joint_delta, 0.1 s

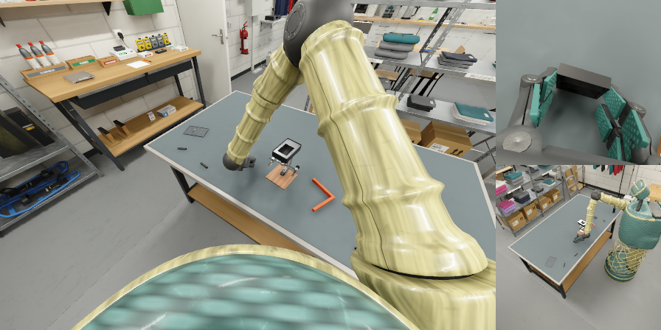R joints 122 -12 28 108 -119 -50 -30, 756 45 30, 67 -21 -71, -30 -96 0, 63. Torso joints 601. Base. Head 3 48. Camera 129 4 688, 67 4 -74, 6 -100 0

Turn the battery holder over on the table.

R500501500499506504493490
